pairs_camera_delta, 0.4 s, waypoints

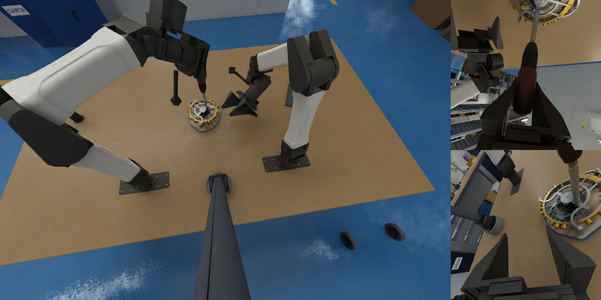R 9 -166 615, -66 72 21, -41 -59 70, 75. L -89 -267 532, 43 -31 85, -82 -53 22, 34. Camera 621, 0 -39 -92

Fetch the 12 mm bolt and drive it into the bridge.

R: position x=+0 y=+0 z=+0 rotation rx=+0.0 ry=+0.0 rz=+0.0 | L: rotation rx=+0.1 ry=+0.1 rz=+0.0 grip=-10
